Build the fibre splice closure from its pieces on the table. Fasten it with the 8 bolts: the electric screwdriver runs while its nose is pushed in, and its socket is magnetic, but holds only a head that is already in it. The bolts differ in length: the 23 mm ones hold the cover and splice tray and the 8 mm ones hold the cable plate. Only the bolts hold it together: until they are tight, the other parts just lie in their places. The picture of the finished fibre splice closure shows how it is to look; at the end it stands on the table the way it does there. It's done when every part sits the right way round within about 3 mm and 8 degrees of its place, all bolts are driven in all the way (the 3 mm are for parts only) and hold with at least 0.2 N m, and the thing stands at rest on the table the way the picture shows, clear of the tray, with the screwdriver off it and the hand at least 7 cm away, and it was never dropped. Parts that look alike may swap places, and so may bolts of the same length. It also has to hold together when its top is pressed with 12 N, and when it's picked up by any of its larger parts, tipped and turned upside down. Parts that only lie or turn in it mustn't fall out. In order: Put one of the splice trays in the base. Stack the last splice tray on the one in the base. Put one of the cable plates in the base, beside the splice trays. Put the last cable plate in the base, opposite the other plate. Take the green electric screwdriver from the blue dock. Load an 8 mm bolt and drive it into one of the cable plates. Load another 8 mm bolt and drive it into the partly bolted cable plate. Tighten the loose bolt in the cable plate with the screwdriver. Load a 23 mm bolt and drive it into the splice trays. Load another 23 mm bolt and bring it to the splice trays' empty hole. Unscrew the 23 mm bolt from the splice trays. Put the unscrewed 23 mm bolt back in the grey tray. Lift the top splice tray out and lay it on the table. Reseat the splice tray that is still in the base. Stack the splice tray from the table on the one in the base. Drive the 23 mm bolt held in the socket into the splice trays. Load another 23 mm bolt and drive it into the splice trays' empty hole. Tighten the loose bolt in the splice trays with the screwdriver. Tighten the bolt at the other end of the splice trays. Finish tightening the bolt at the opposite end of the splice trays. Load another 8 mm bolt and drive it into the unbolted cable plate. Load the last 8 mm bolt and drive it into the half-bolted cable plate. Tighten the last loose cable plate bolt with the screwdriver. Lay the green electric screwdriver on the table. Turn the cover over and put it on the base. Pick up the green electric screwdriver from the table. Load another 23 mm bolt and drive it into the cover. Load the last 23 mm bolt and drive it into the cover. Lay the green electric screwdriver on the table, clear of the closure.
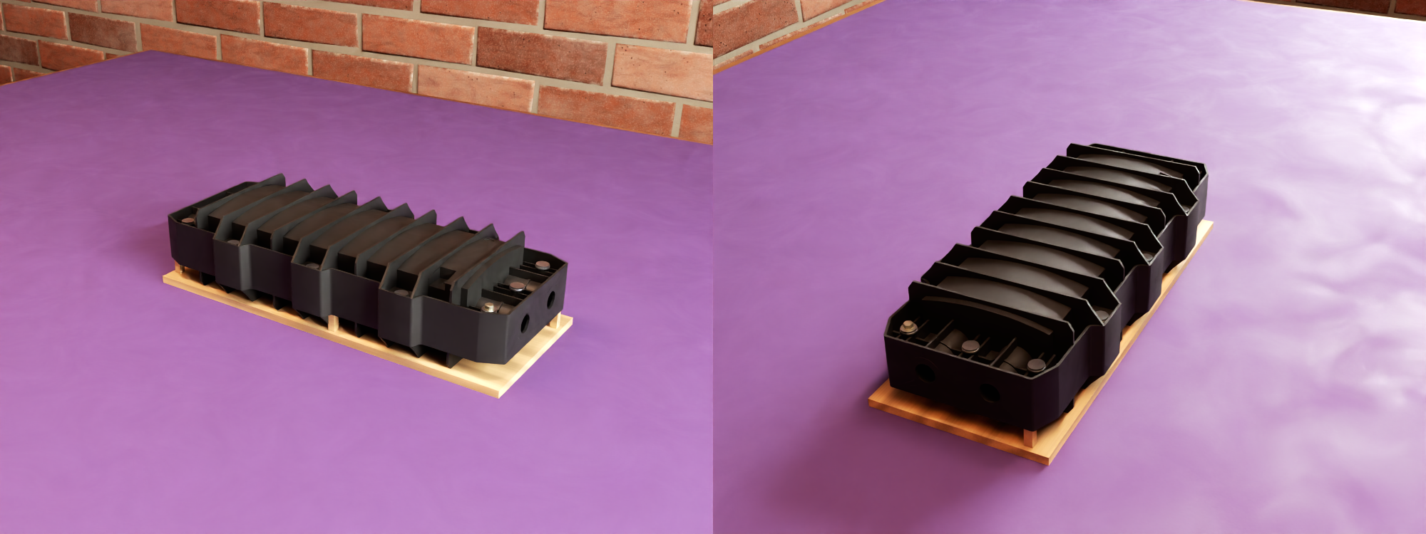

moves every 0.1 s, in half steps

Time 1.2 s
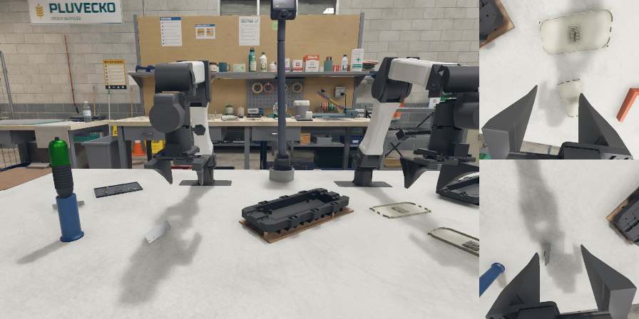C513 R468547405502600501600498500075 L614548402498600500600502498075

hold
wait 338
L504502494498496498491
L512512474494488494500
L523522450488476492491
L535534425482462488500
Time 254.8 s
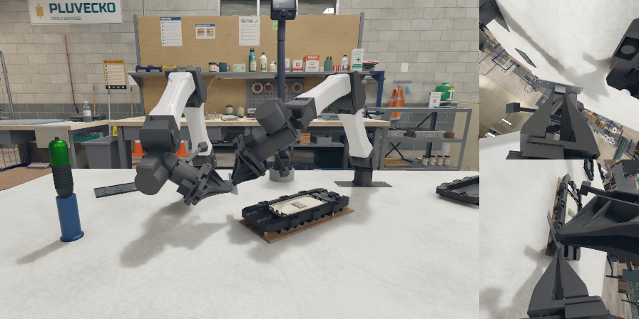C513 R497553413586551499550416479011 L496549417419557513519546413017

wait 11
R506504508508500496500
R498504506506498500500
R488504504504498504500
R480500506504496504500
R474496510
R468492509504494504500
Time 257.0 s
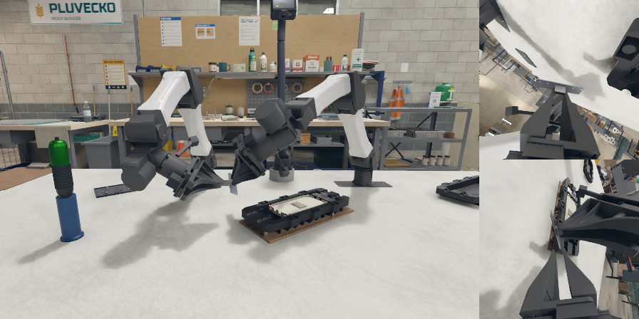C513 R490549413586552500550416479014 L496549417419557513518546413017

R472496497
hold
R490504502504498502500
hold
hold
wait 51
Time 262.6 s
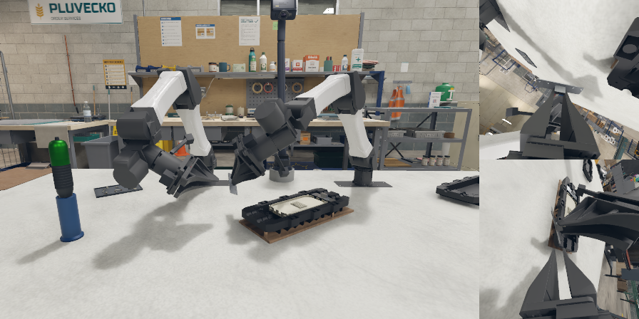C513 R486548412585552498551416479014 L496549417419557513518546413017

hold
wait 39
R492506502504498502515 L490512492496498500500
R480508494490498510500 L508528486492494484500
R464512481470498517520 L534546479485488464500
R433516467449500529500 L565556467475482442500
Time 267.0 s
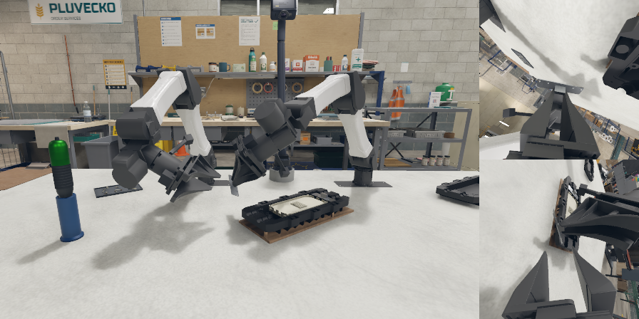C513 R485548412584553497552417481045 L498550416421561509523543412017

R401516448431504541515 L593556456467476423500
R369506440419508553500 L615550442466472413500
R349494435417512561500 L629544428466468411500
R339484439419516565500 L625544422471466419500
R333476445425518567500 L613548424481464434500
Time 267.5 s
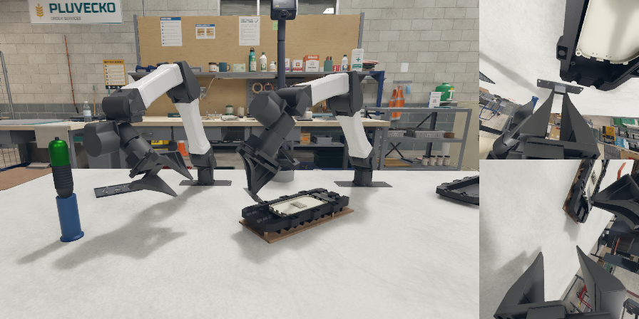C513 R463548403567566466572431506060 L512554405450585484548512413017

R333468453431518569500 L589552436487468450500
R333460459437520569500 L567552445
R335448469443520571500 L543540459494482480500
R334438481447522571500 L520522474494490492500
R334428493451524571500 L506510484
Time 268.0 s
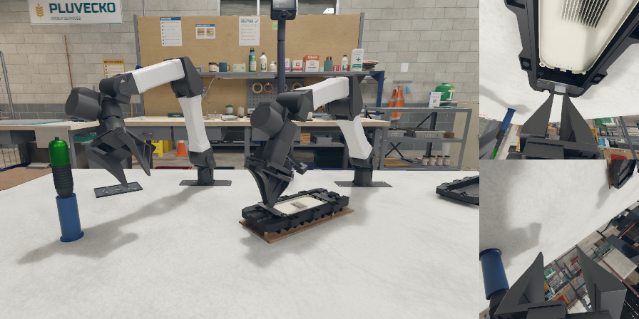C513 R435540399536568436592463512060 L520559398466591475558500419017

R336418503455524571500 L500506488496496500500
R342410511459526571500
R350406519463526569500
R368408526469526563500 L500508490
R385412532475524556500
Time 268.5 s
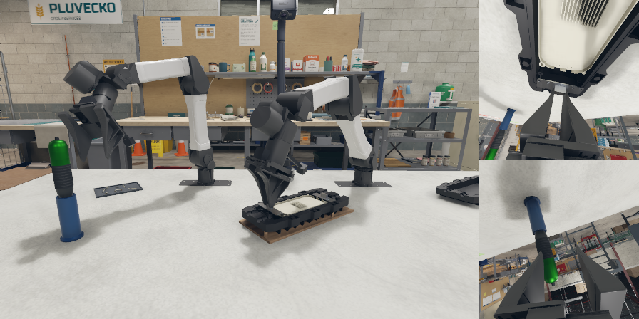C513 R410525402501559419600498500060 L520559398465591475558500419017

R413428532481520544500
R439448529487514532500
R464466521492510522500
hold
hold
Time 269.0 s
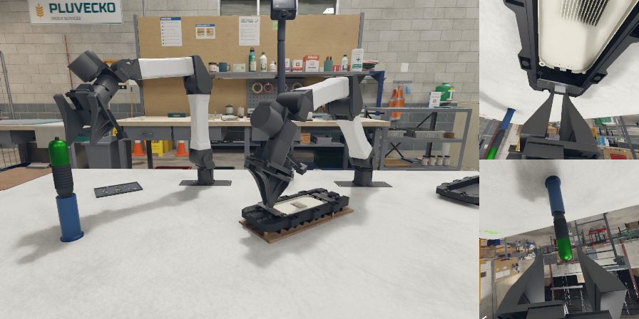C513 R402518405488554417599510492060 L520559398465590475558500419017

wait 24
L498496492496496502500
L492476494492498506500
L488468496490498508500
L486468496
L486470496490496508500
L488474498490496508500
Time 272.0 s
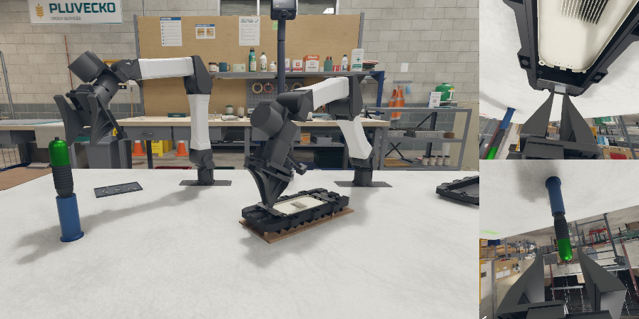C513 R402518406488554417599510492060 L519559398464590475558500418017

L488476500
L490478502492498506500
L492472500
hold
hold
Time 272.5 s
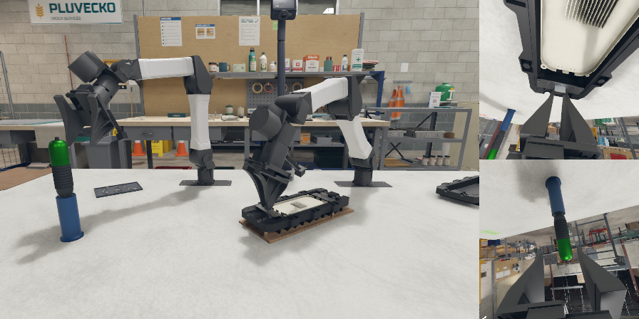C513 R402518406488554417599510492060 L519560399464590475558500418017

hold
hold
hold
hold
hold
hold
hold
hold
hold
hold
hold
hold
hold
hold
hold
hold
hold
hold
hold
hold
hold
hold
hold
L498470496492498504500
L512482500496498496500
L522492502498498490500
L514492502498498494500
L502490500498500500500
L496488500
hold
L496488498
hold
hold
hold
hold
hold
hold
hold
hold
hold
hold
hold
hold
hold
hold
hold
hold
hold
hold
hold
hold
hold
hold
hold
hold
L498488496496498502500
L502488492496494500500
L502488494
L498490498498498502500
L496490500498500502500
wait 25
L500490494496496500500
L504490490494492500500
L500490492496494500500
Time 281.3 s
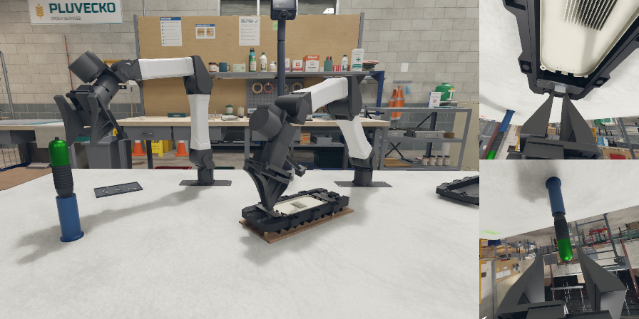C513 R402519406488554417599510492060 L520561399466590474558499419017

L496490498498498502500
hold
L494490500498502504500
hold
hold
hold
hold
hold
hold
L496490498498500502500
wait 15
L496492500
L496510500502502500500
L498526502504502496500
L498534502
L498536502
L500538502506502494500
L500540502
L500540504
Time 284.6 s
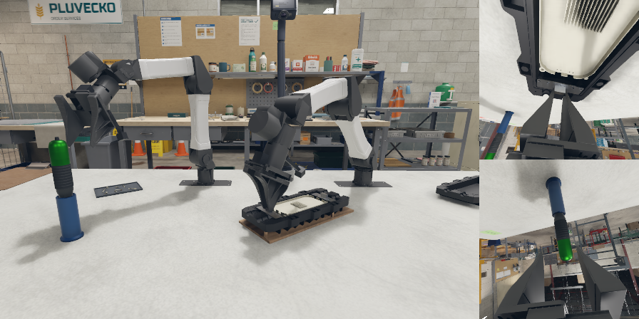C513 R402519406488554417599510492060 L520562399467591475558499419017

L502538504506502494500
L502532504
L504532504
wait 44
L496518500502502498500
L488498492496502504500
L490494494
L496494498498502502500
L498494500500502502500
hold
hold
hold
hold
hold
hold
hold
hold
hold
hold
hold
hold
hold
hold
hold
hold
hold
hold
hold
hold
hold
hold
hold
hold
hold
hold
hold
hold
hold
hold
hold
hold
hold
hold
hold
hold
hold
hold
hold
hold
hold
hold
hold
L494494498
L490492492496502506500
hold
L496494496498502502500
L498496500500502502500
L500496500
hold
hold
hold
hold
hold
hold
hold
hold
hold
hold
hold
hold
hold
hold
hold
hold
hold
hold
hold
hold
hold
hold
hold
hold
hold
L498494500
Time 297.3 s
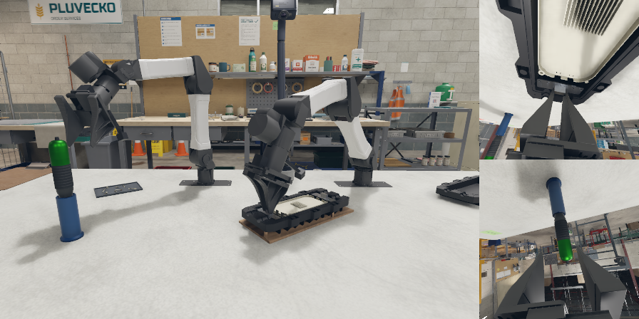C513 R402519406488554417599510492060 L520563399467591476559500419017

L498492500500502502515
L498490500498502502512
hold
L496478498496502504500
L496460496494502508500
L494448496492502510500
L494444496
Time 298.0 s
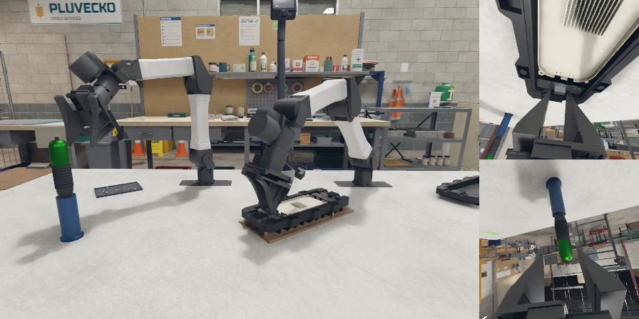C513 R402519406488554417599510492060 L520563399467591476559499419029

L494442496
hold
hold
hold
hold
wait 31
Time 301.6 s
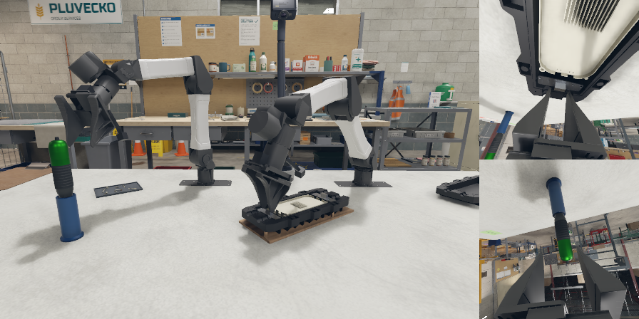C513 R402519406488554417599510492060 L520561399466591475559499419029

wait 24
R492490500
R488506488498504504500 L500452502496502506500
R487524472498506500500 L504450506500504504500
R485536458 L510468512506504498500
R485550446 L514482516512504492500
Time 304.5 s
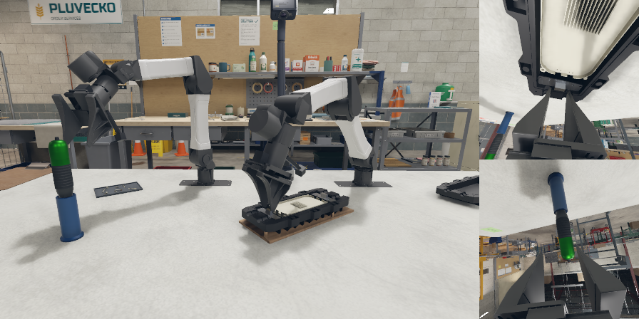C513 R401519403486552416599512491060 L520560399467591476559500419029

R491560440502504496500 L510480512
R495560444502502496500 L506480510
R495544454 L502488506508504496500
R495528466500502498500 L500498502508504498500
R492518476 L500508502
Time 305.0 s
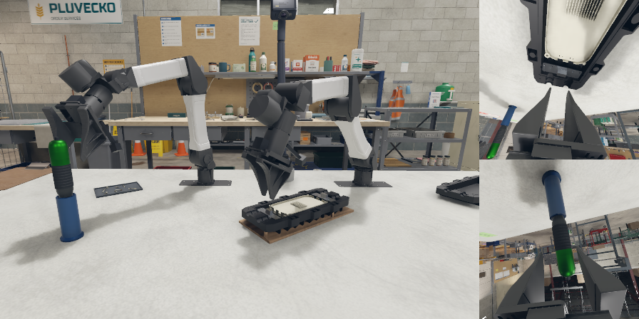C513 R401525396488554416599510493060 L520553399466591476558500419029

R492512484500502500500
hold
L504520502506504496500
hold
hold
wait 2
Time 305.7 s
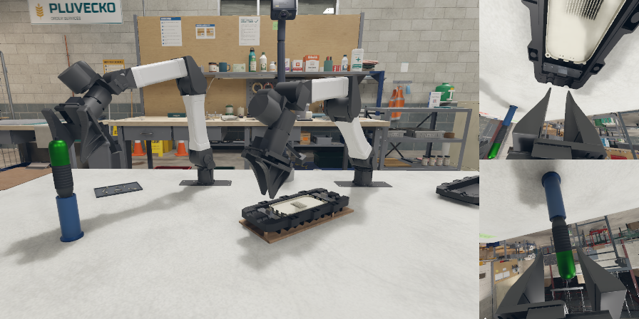C513 R401526395489554417599509493060 L520553399466591476558500418029

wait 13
R492510486
R490520480498506500500
R489522464496506502500
R485516444494506504500
R485518434494504504500
R487522434
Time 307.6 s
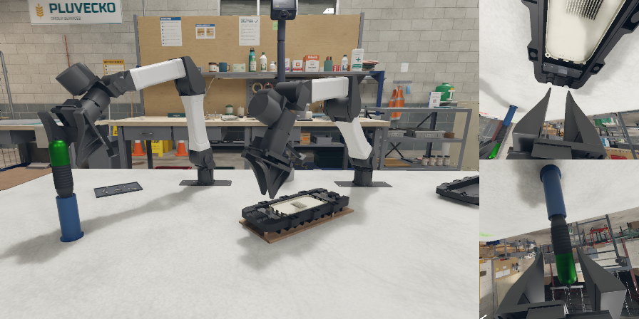C513 R401529391488553416599510492060 L520553399466591476558500418029

R487516444496502504500
R487504456494502504500
R487494466
hold
R486488476
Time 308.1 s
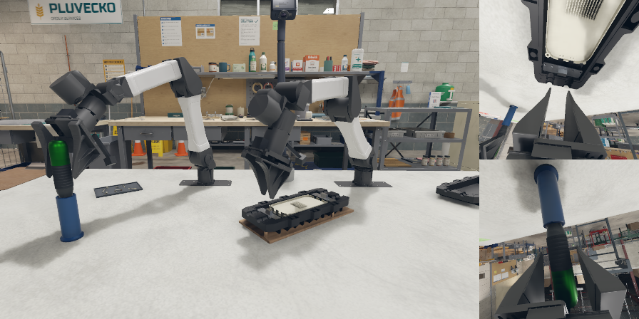C513 R402533386489553416599509493060 L520553399466591476558500418029

hold
hold
hold
hold
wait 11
R488492482496502504460
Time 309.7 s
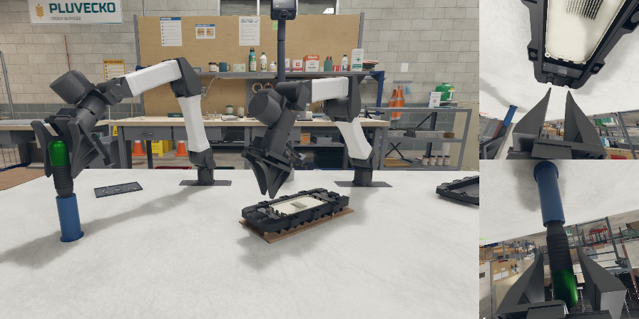C513 R402533385489553416599510493056 L520553399466591476558500418029

R488492482496502504460
R488492482496502504460
R486492482496502504490
R486492482496502504490
R486492482496502504490
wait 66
R488488482 L504516502
R494450482488498508500 L520496500502496498500
R502408484480494512500 L540472499500490496500
R508390486 L568464493500482496500
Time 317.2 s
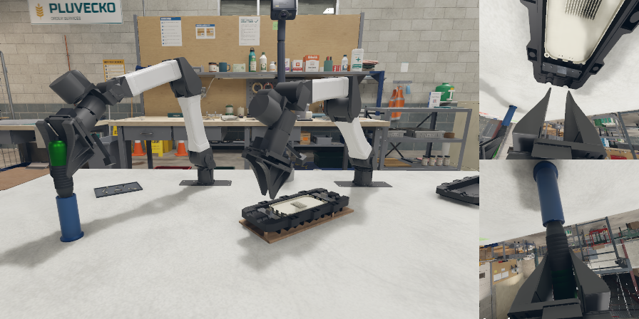C513 R402532385489553416599509493035 L521553399467591476558500419029

R512384490482494508500 L594458488502474494500
R512392490486494504500 L624450486504468492500
R512404488492494498500 L642442485502462492500
R510398492494498498500 L656446495504460490500
R508386494496500500500 L662452509506458488500
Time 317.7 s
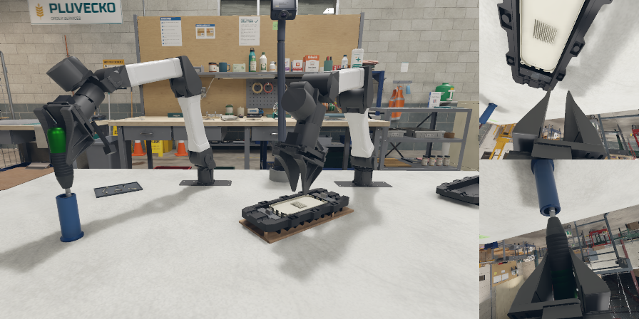C513 R402524386490555417599508493035 L542549395475593474572500430029

R508378498498502500500 L662462521508460488500
R508378500 L661470531508460488500
R516392504502504500500 L659474541508460488500
R530410511508506498500 L657478547508460488500
R558424525512506500500 L649480555508460488500
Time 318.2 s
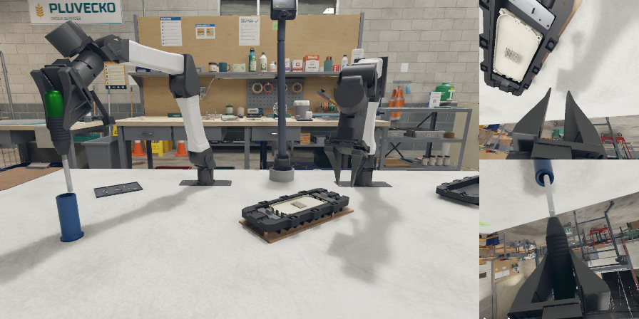C513 R404505387488555418599509492035 L569546399486596476586499449029

R585436540516506500500 L639484561508460490500
R605478554526504496500 L623488562508464490500
R619512572536504495500 L603492558508470492500
R622518586540504497500 L573494547506478494500
R620526598542504499500 L549496535
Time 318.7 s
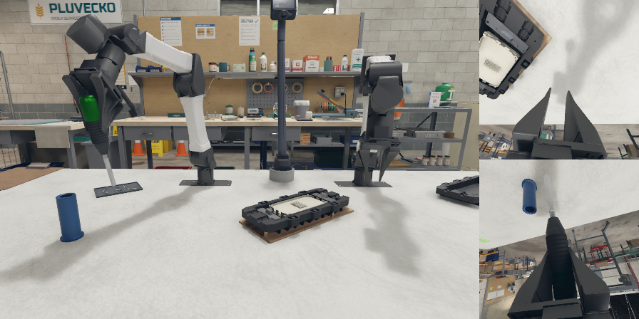C513 R420509392493571430600506495035 L587545407493597478593498464029

R612528604544502501500
R600528604544500505500 L518494518
R590526598542498507500
R586528588540492509500
R587546570542486507500 L512490512
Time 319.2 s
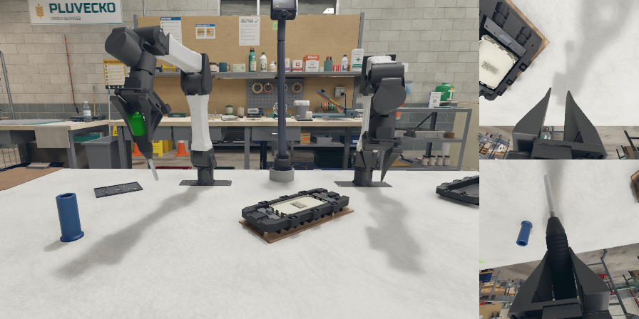C513 R442519407497589455600505504035 L589546408494598479594498466029

R587570554546482505500
R589584546550478503500
R589594542552476505500
R587600548556474507500
R583598560558472509500
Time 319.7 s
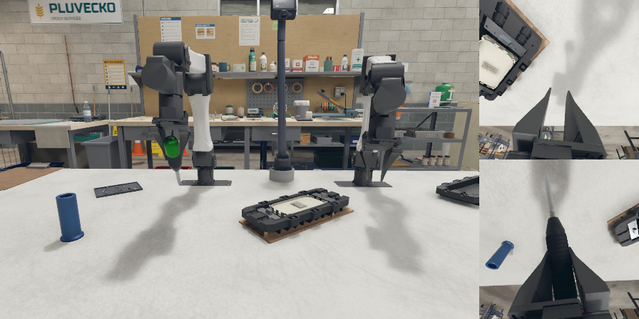C513 R461535413502598481597502523035 L589546409494598479594498466029

R577586577558470513500
R570574591560468519500
R564566603562464523500
R558560613563462529500
R546554625567458535500
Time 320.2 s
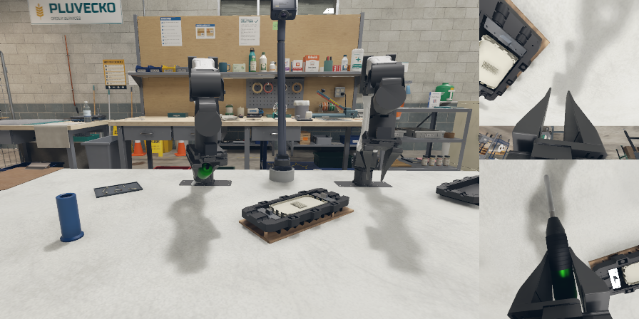C513 R477549425495599511588499547035 L589546409494598479594498466029

R532544633567456541500
R518536634565454545500
R506530632561454547500
R498534610547458543500
R497542582533464537500
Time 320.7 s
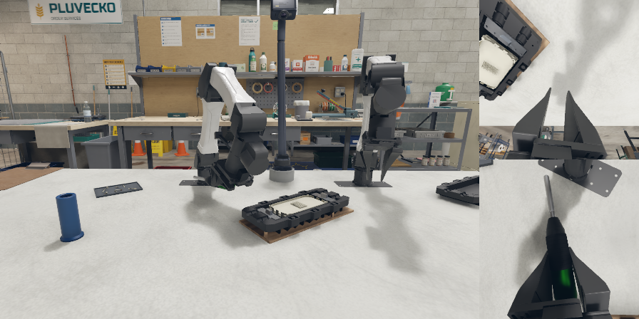C513 R485560445471589535571496570035 L589546409494598479594498466029

R491546556521476528500
R489550532512484520500
R490546518508492514500
R488536516506498510500
R486524516508500510500
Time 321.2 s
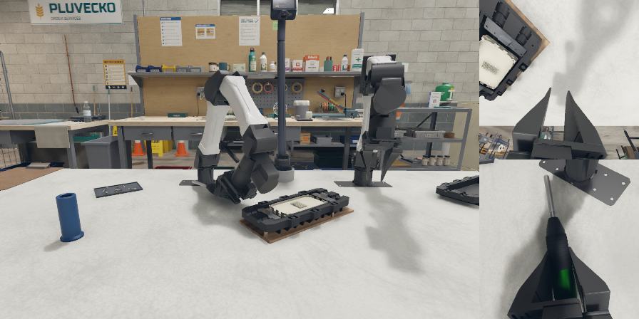C513 R486569449463585538565495575035 L589546409494598479594498466029

R486512518
R484506518
R484504518
R486506516508500510500
R490512512506500508500
R494518508504500506500
R496524504500500502500
R498526504
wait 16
R498524502
R498514500
R500502498498500500514
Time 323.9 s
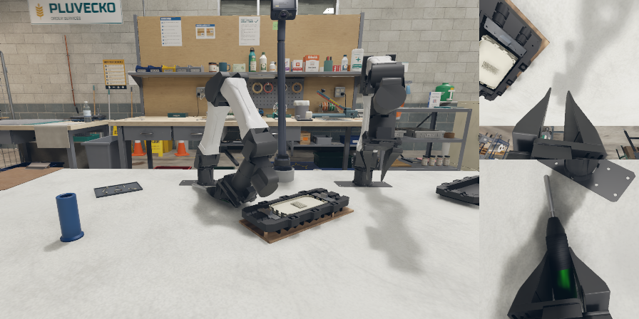C513 R486572449463585538566495575035 L590546409494598479594498466029

R502498498498500498504
hold
hold
R502500498
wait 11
R502500498498500500511
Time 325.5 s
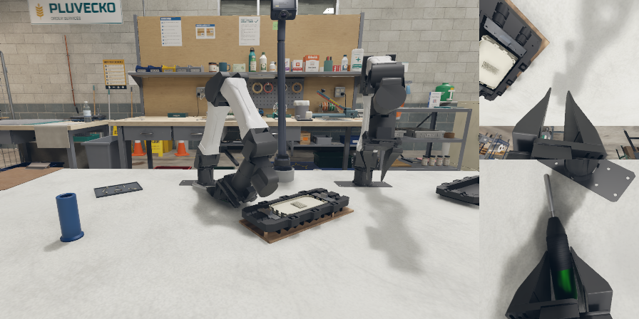C513 R486572449463585538566495575039 L590546409494598479594498466029

hold
hold
hold
R502500498498500500514
hold
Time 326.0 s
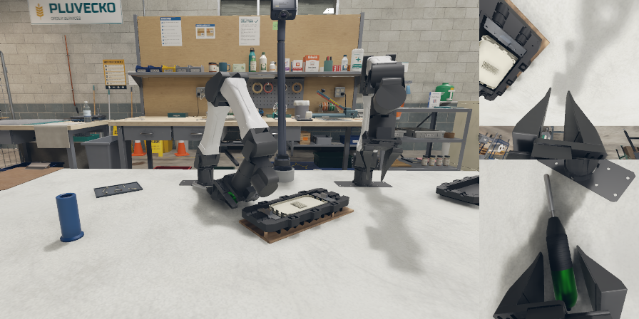C513 R486572449463585537566495575064 L590546409494598479594498466029

hold
hold
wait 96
R502494500 L500492510502494500511
R502478502500504498500 L474498508506486508500
R502464504502506498500 L444504507512478516517
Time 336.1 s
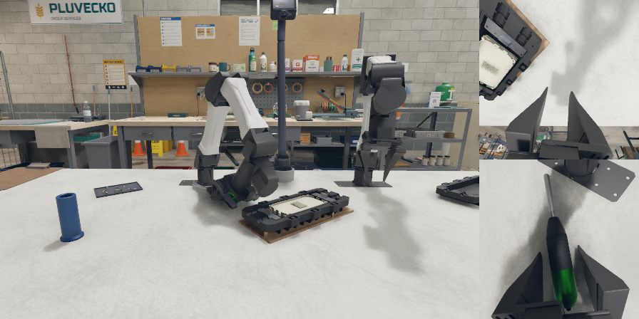C513 R486572449463585537566495575064 L589546409494598480594499467040

R502448508502508500500 L410506506518466524500
R502432508502506500500 L376508506523458530510
R498418502496502502500 L352508507527452535500
R494410496492498500488 L340504513533448535500
R488406488486496494500 L336500521535446533500
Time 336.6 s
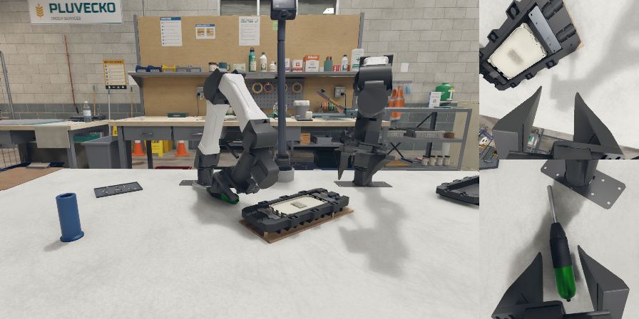C513 R486564449463585538566495575060 L572547409484598486598514485060

R482414474480494484475 L333496527539446531500
R477434448473496469500 L335498535542446527500
R459458423469500461483 L337500541546446523500
R434482409471504459500 L341506547548448519500
R412502404473508461494 L345510553552448515500
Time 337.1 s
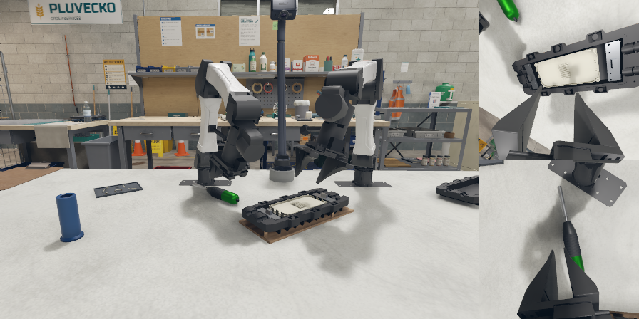C513 R481554444474592528567497574018 L546546412472596496595528511060

R394512406473508463500 L349510557554448513500
R380512414471510469500 L351510561556448509500
R367506426468508473500 L355508567558448505500
R361500439466508479500 L357508571558448503500
R359496451466508483500 L361512577560448499500
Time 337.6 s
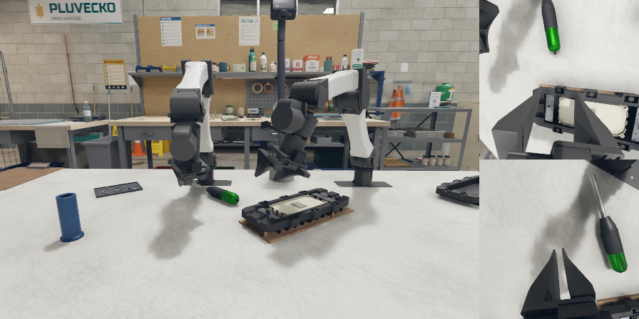C513 R456558433494598521578491562012 L517548422464592513586527543060

R355494463464508487500 L365516582562450493500
R350492477464506493500 L368522586564452491500
R346492491464506497500 L372528588562454489500
R346488503464506501500 L382534590556460491500
R348486515466506505500 L396544584548468491500
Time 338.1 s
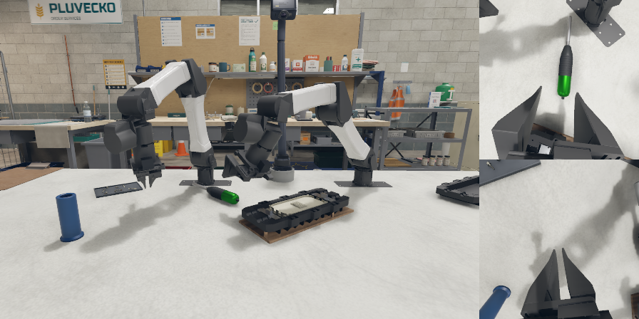C513 R428559435501600510586494551012 L494551437460587531574510567060

R353486529468504509500 L421558573538478491500
R357484541470504513500 L443556553526486494500
R361484551472506515500 L465536531514492500500
R371482562474506518500 L478514516506496504500
R387484566480508518500 L488506508
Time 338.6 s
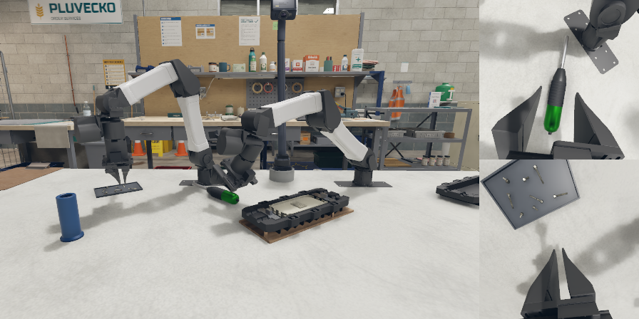C513 R403559448498600499591502541012 L485558447462583540569497573060

R407482562482508516500 L494502506504498502500
R431484551486508514500
R453484533488506510500
R472484513
R482484500
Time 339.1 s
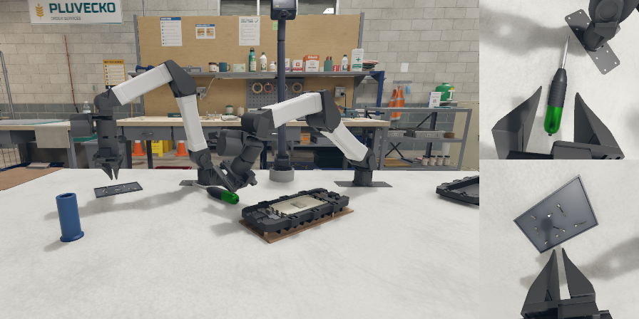C513 R392559460494600496594507532012 L485558448462583540569497573060

R486484492492496508500
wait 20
L496504504504500502500
L494524500502502504500
L492544496502504504500
L492560496
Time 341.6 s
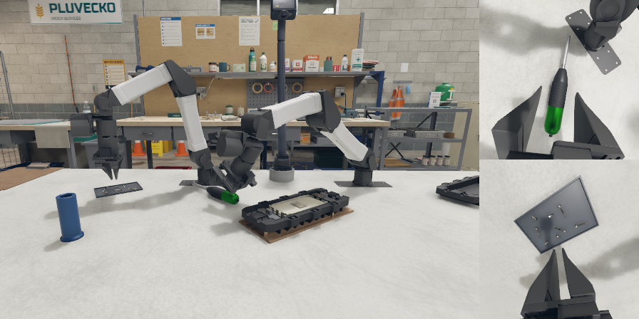C513 R392559460494600495594507533012 L485559447461583539569498573060

L494572500502506504500
L496586510504506502500
L500590516506506498500
L502586516506504496500
L502576512504502494500
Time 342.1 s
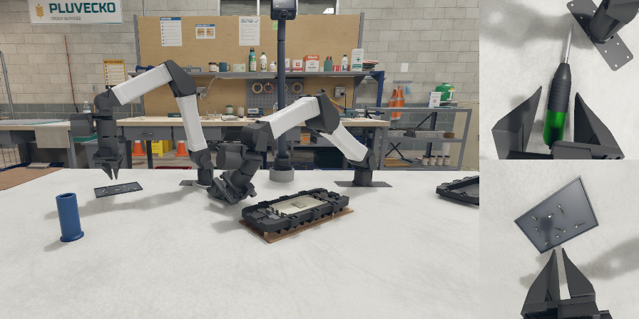C513 R392559460494600495594507533012 L485568448462583540570497572060

L504562510
L504550510504500496500
L504544508
hold
hold
hold
L504538508502502494500
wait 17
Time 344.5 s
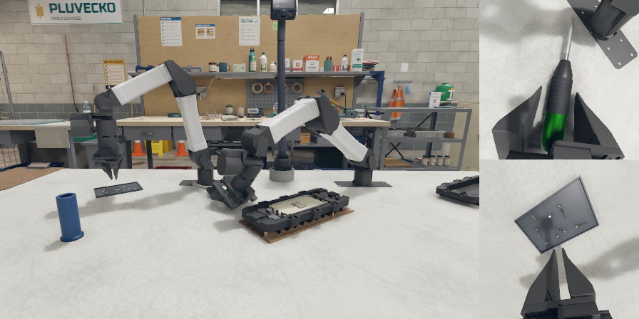C513 R392559460494600495594507533012 L485571448462583541570496572060

L504538508502502494460
L504538508502502494460
L504538508502502494460
L504538508502502494490
L504538508502502494490
L504538508502500494490
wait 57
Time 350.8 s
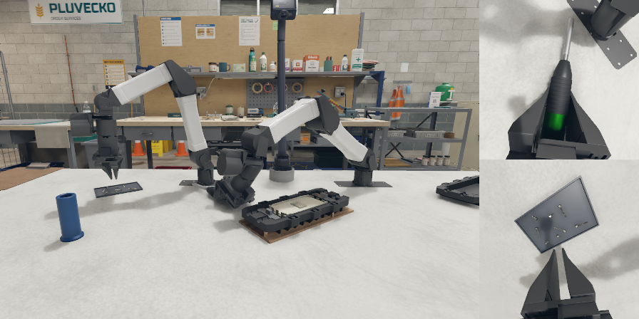C513 R391559460494600495594508533012 L485571448462583541570496572036

hold
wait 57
R490488490494498506503 L502534508
R500496498498514500500 L492478506502502506500
R512508508502534492495 L480406506502502520500
R514512510502560486500 L480378506502502522500
